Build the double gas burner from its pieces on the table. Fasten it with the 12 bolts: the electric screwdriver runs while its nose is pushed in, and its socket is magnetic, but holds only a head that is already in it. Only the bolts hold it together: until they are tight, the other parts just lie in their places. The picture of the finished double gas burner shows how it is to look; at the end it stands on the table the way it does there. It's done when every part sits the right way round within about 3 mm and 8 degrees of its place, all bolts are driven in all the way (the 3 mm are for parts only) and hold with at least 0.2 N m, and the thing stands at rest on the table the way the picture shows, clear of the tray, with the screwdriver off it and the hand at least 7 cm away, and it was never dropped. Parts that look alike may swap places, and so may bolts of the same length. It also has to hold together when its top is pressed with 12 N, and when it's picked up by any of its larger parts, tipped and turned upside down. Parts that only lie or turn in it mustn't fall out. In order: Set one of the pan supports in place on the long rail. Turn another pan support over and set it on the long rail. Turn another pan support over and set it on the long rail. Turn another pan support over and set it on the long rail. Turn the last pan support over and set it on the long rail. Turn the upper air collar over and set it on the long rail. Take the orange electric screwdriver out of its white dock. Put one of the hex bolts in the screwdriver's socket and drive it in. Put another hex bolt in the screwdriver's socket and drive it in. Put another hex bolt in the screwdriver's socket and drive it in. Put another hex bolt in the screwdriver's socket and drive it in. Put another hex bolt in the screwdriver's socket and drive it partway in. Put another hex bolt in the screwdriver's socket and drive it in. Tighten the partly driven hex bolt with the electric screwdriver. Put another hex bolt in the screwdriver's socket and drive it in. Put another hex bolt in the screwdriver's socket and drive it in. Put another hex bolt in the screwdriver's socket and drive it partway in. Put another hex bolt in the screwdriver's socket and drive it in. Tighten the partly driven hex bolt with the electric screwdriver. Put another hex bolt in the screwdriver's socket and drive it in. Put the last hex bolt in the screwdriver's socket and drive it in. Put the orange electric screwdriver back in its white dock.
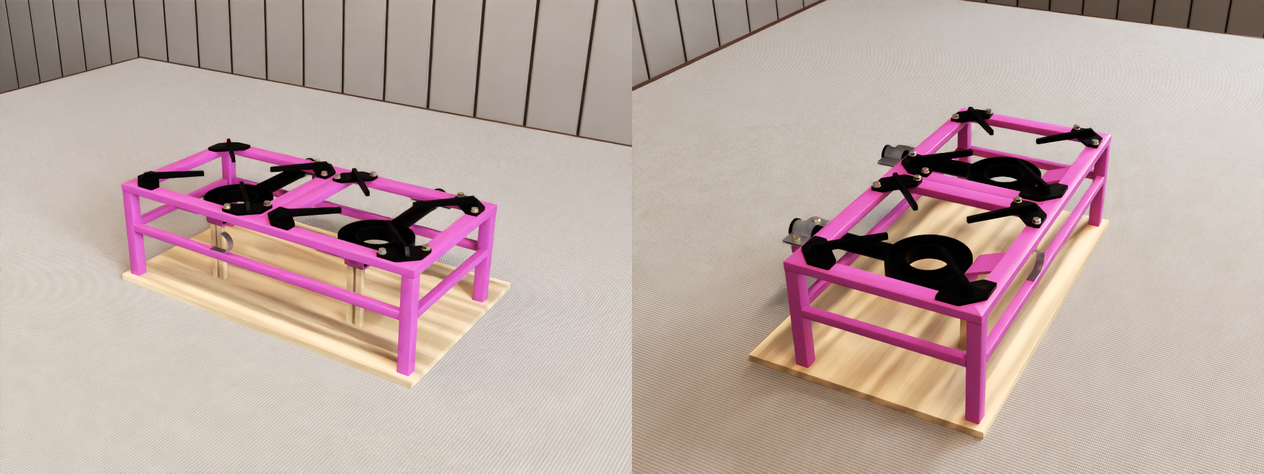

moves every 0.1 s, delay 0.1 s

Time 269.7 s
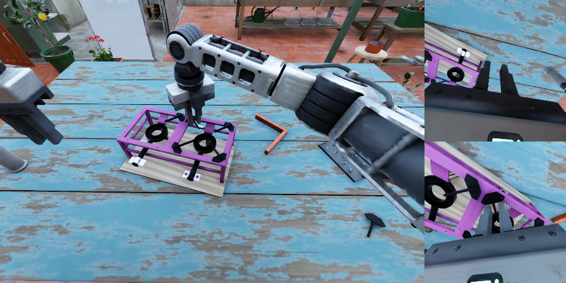C550 R486586342500600500587500549014e547540304 L423559301502600500400502501020e372521251 E500550

R504484496500503500500 L533500507501510486500e503497508
R511479494500505500506 L544499510503513480500
R518478489500507500500e523492502 L553498513504515476500
R526484483500510500500e534491501 L558497514505516474500
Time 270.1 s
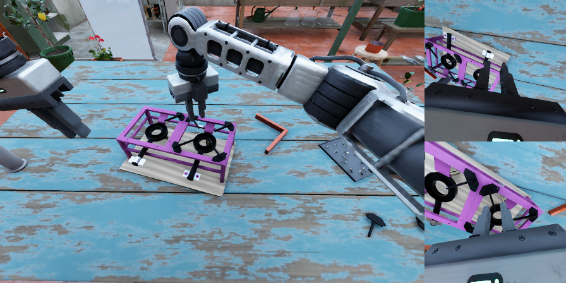C550 R489578340500600500590500545020e550538305 L438558305525597501405525517020e373520255 E500550

R534492479500512500500e543490499 L559495515507516473500
R538500476499514500500 L557495515509515473500
R540507475499514499500 L556495514511514473500
R541511475499514499500e545509488 L556494514512513473500
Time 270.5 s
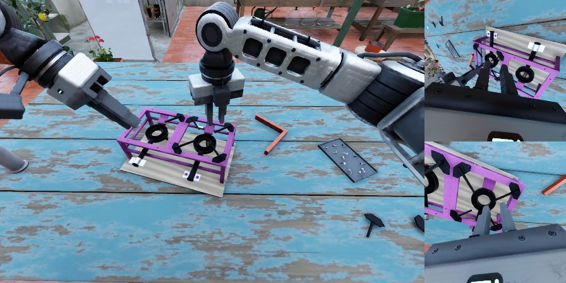C550 R503577331500600501596500527020e567536304 L463557311560580500427554541020e376523262 E500550

R543512474499514500500 L556493513513512473500
R543512473499514500500 L556493513515511473500e514522521
R542512473499514500500 L555492514516509472500
R541512473499514500500 L556492514516508472500
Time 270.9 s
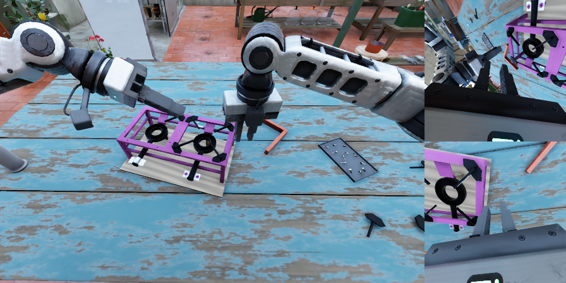C550 R521581320500600501600500507020e587539298 L487554317586551500461566564020e381531271 E500550

R542512472499514499500 L556493515517506473500e530543525
R542510472500514499500 L552493515517504475500
R543512471499514500500 L545495513515502477500
R543513472499514500500 L534496510511501482500
